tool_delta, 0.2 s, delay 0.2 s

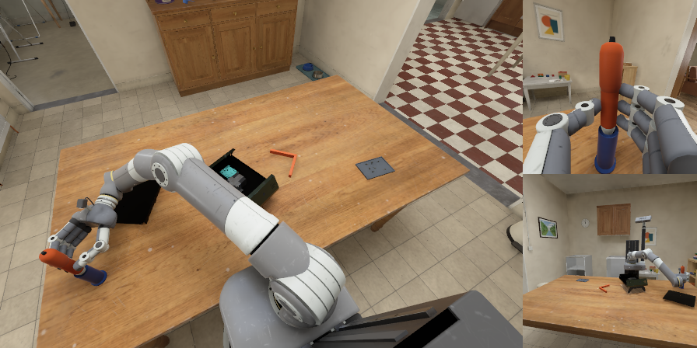R -533 631 182, -7 0 -100, -100 -3 7, 23, tips 0 -25 175, 30 22 178, 0 22 178, -30 22 178. Base. Camera 776, 0 79 62, 100 0 0

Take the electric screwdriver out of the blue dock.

R505500500500500500486t500522491i500488495m500487495r500485495 B500500500
